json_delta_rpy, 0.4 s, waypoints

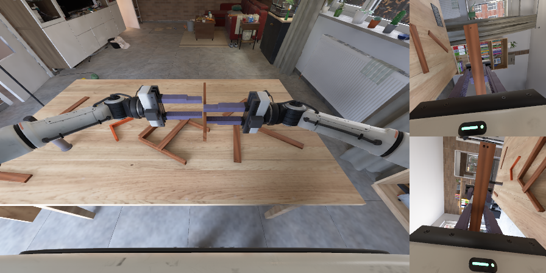R 468 -8 300, 0 100 0, 0 0 -100, 35. L 499 20 300, 0 -100 0, 0 0 100, 48. Base. Head 0 50. Camera 147 0 577, 64 0 -77, 0 -100 0

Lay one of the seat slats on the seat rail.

{"right": {"position": {"x": -0.3, "y": -0.1, "z": -0.1}, "grip": 0.00}, "left": {"position": {"x": 0.8, "y": -12.6, "z": -0.8}, "rotation": {"roll": 0.0, "pitch": 0.0, "yaw": 0.1}}}
